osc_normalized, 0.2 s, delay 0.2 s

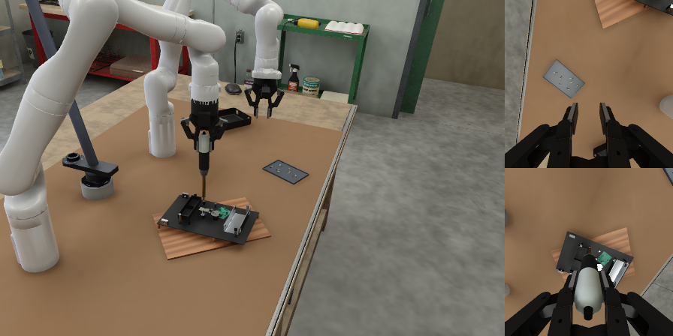R 366 41 244, -2 2 -100, 91 41 -1, 31. L 451 329 252, 0 0 -100, -94 -34 0, 33. Camera 830 -972 829, -25 82 -51, 94 33 6

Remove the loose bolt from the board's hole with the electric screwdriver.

[0.000, -0.001, -0.003, 0.001, 0.002, -0.355, 0.52, 0.000, 0.000, 0.000, 0.000, 0.000, 0.000, 0.23]
